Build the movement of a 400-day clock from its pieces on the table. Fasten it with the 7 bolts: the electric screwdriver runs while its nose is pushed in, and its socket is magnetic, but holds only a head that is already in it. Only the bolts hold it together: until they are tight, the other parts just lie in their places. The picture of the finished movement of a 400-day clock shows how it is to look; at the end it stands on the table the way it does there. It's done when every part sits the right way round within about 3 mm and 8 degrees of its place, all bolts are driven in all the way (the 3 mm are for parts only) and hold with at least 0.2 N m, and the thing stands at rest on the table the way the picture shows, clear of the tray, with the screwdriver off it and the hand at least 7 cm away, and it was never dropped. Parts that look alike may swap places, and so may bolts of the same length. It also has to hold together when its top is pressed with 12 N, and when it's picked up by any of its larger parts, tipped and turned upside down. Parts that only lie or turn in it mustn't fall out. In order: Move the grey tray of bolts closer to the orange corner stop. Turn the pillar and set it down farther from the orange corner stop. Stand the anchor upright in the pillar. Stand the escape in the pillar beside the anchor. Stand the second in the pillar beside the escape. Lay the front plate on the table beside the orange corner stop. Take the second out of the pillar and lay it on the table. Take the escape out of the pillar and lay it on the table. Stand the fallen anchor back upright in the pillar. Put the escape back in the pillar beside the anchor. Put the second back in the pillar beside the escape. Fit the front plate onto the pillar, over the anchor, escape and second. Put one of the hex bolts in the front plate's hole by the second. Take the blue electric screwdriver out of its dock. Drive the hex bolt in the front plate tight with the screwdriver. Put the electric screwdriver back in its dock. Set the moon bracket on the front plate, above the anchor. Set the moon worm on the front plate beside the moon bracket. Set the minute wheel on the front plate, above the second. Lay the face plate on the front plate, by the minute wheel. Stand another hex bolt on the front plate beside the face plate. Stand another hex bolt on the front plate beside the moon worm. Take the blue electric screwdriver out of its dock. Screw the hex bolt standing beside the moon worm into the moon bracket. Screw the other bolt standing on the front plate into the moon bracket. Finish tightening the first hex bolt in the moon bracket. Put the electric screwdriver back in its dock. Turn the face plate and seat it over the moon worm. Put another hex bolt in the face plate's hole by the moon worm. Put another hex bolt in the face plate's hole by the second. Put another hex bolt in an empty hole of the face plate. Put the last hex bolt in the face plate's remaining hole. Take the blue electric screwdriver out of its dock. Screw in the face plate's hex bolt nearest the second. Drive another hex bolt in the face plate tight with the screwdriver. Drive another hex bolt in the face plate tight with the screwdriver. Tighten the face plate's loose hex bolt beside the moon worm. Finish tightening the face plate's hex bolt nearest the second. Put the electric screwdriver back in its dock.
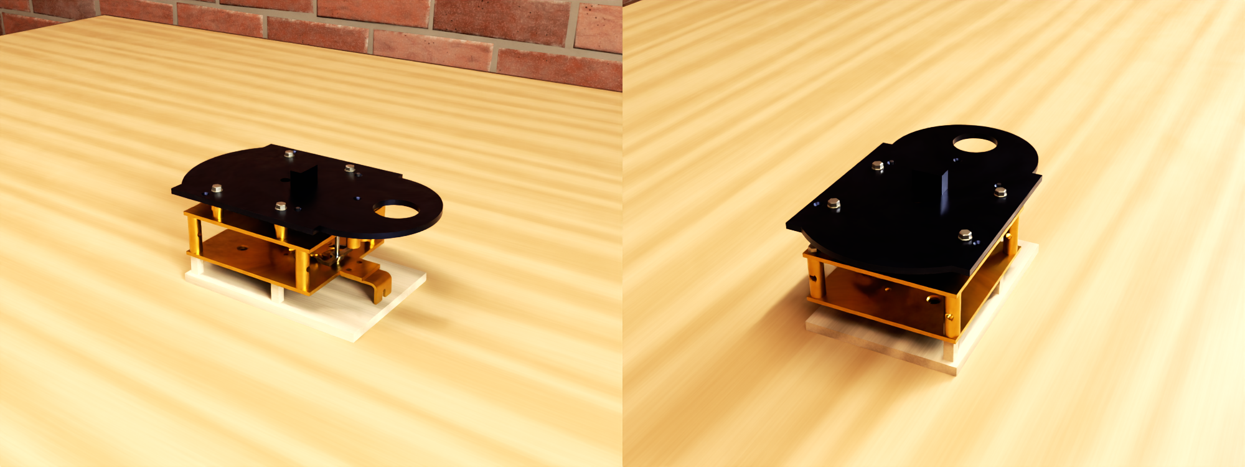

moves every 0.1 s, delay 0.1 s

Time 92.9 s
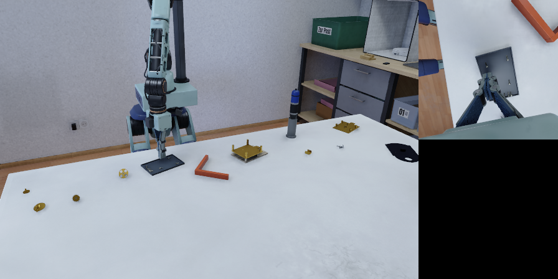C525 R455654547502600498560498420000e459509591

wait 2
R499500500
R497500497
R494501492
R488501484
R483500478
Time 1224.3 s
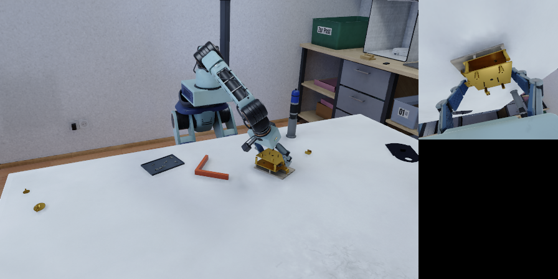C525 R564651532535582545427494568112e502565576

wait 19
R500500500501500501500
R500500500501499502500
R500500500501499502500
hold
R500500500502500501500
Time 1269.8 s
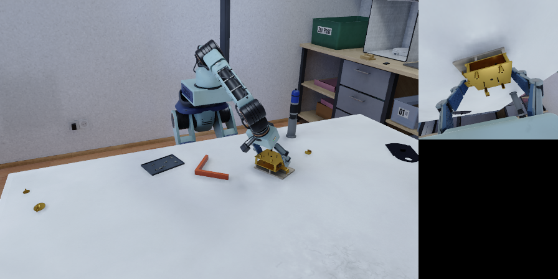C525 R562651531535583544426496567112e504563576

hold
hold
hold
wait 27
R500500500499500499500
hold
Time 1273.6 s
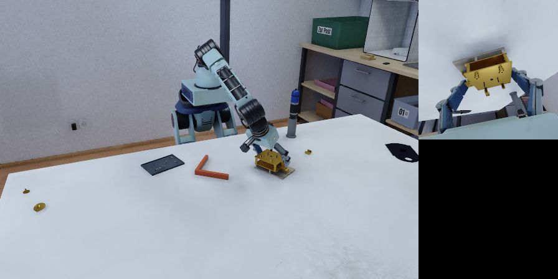C525 R562651531536583544426497567112e503562576

hold
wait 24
R500500500501500501500
hold
R500500500501500501500
R500499500501500501500
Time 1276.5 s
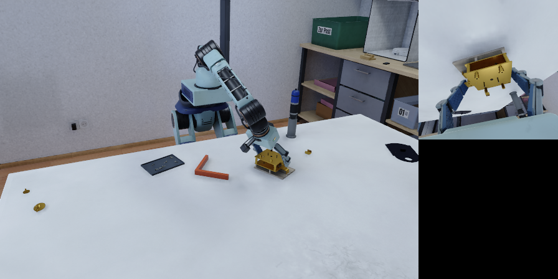C525 R562651531535582545426495567112e504563576

R500499500501500502500
hold
R500500500501500501500
hold
R500501500
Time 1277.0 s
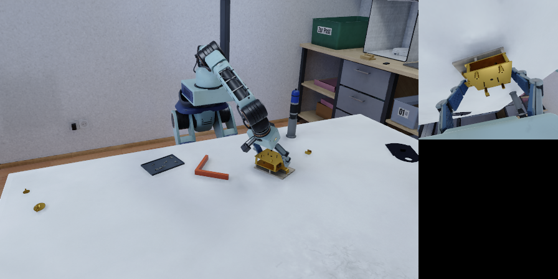C525 R562651531533583545426493567112e506564576

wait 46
R500500501
R501500501
hold
hold
hold
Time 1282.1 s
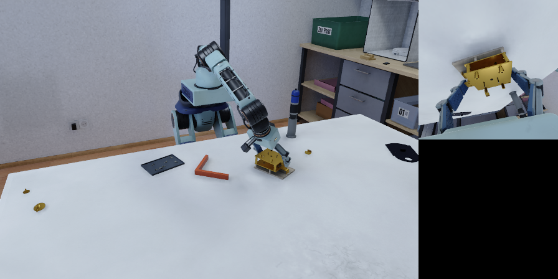C525 R562651531533583546426493567112e506564576

hold
hold
hold
hold
hold
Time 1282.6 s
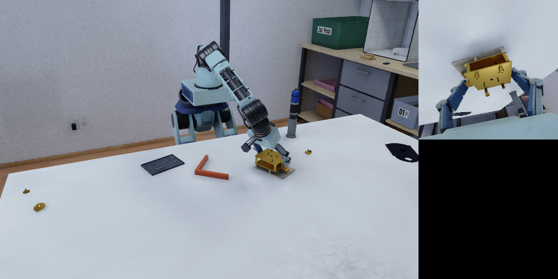C525 R562651531533583546426492567112e506564576

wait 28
R499500500
hold
hold
hold
hold
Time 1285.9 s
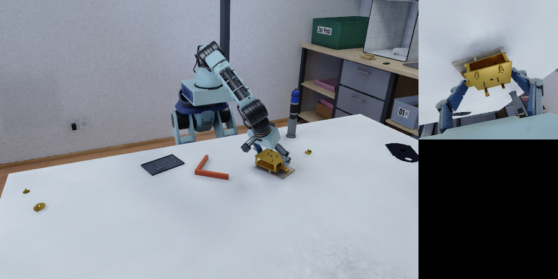C525 R562651531533583546426492567112e506564576

hold
hold
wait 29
R500500500499500499500
R500501500498500498500
R500500501498500498500
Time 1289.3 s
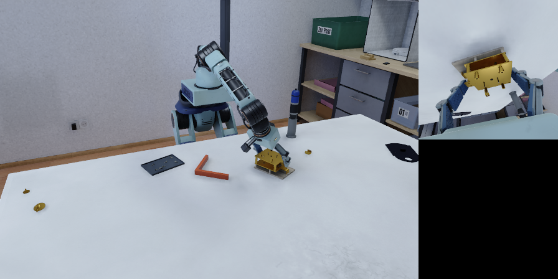C525 R562651531533583546426493567112e505564576

hold
R500500500
hold
hold
hold
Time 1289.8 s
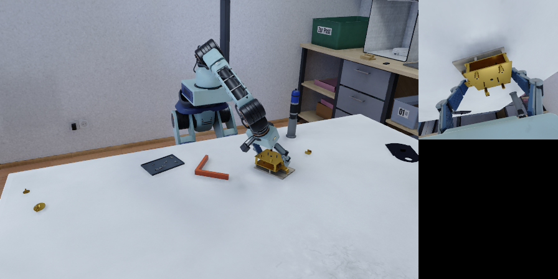C525 R562651531535583544426496567112e504562576

hold
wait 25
R500500500500500501500
hold
R500500500501500501500
R500500500501500501500
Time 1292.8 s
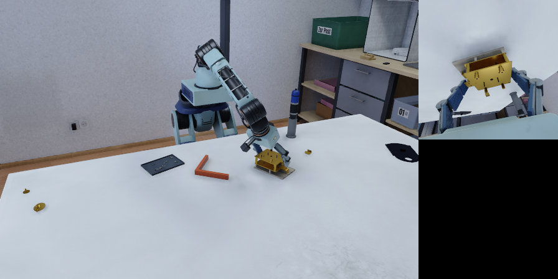C525 R562651531534583544426495567112e504562576

R500500500501500501500
R500500500501500501500
hold
R500500500
hold
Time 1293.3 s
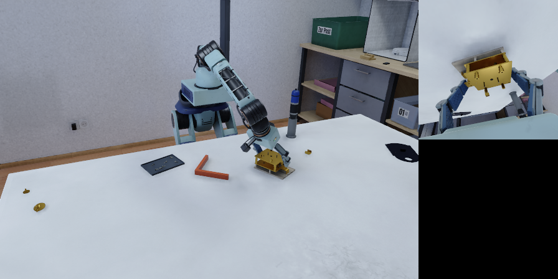C525 R562651531533583545426493567112e505564576

hold
hold
hold
Re505499501
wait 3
R500500500500500501500
hold
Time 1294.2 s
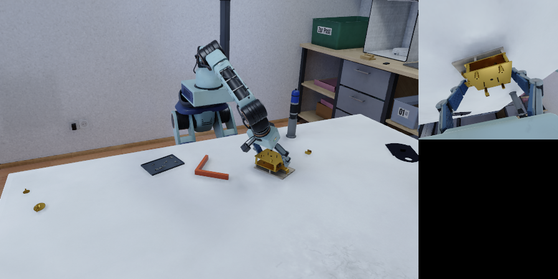C525 R562651531533583545426493567112e506563576

hold
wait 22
R501500500500499500500
hold
hold
hold
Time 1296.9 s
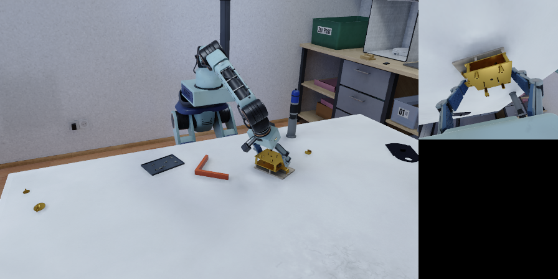C525 R562651531533583545425493566112e507563576

hold
hold
hold
hold
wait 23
R500500500499500499500
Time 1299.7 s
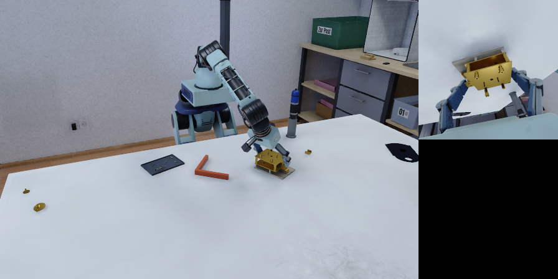C525 R562651531533583545425493566112e507563576

R500501500498500498500
hold
hold
hold
hold
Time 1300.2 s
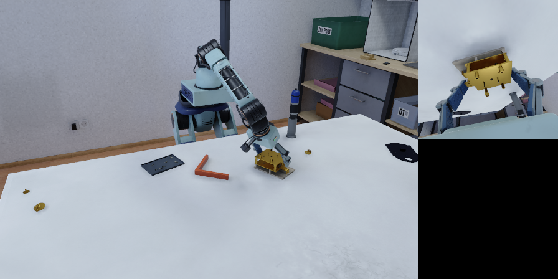C525 R562651531534583544425495566112e505562577

hold
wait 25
R500500500
R500500500501501500500
R500500500501501501500
R500499500501501502500
